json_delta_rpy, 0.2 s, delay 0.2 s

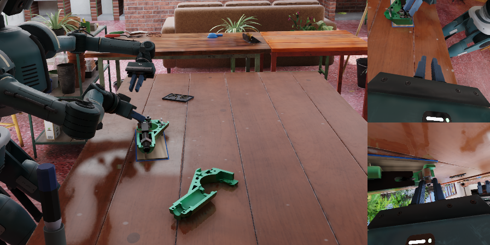R 423 117 55, 57 59 -57, -72 70 0, 21. L 372 375 87, -20 -80 -57, -97 24 0, 15. Base. Camera 654 -1425 591, -5 94 -34, 100 4 -2

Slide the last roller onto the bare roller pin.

{"right": {"position": {"x": -1.4, "y": -0.9, "z": 0.9}, "rotation": {"roll": 0.1, "pitch": 0.0, "yaw": 0.0}, "grip": 0.33}}
